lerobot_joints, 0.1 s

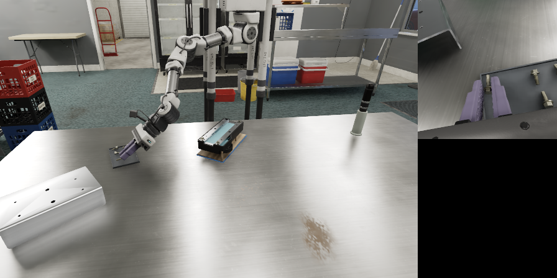R joints 65 85 -123 59 38 -52 -77, 785 -562 39, 27 -76 -59, -94 -33 0, 14. Torso joints 674. Base. Camera 1597 -342 520, -88 10 -47, 12 99 -1
{"j1.pos": 64.8, "j2.pos": 85.3, "j3.pos": -123.0, "j4.pos": 58.7, "j5.pos": 37.6, "j6.pos": -51.6, "j7.pos": -77.0, "grip.pos": 12, "t1.pos": 673.7, "forward.pos": 0.0, "left.pos": 0.0, "turn_left.pos": 0.0}

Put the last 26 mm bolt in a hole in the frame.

{"j1.pos": 68.6, "j2.pos": 91.2, "j3.pos": -119.9, "j4.pos": 67.9, "j5.pos": 47.8, "j6.pos": -55.7, "j7.pos": -84.3, "grip.pos": 8, "t1.pos": 674.3, "forward.pos": 0.0, "left.pos": 0.0, "turn_left.pos": 0.0}
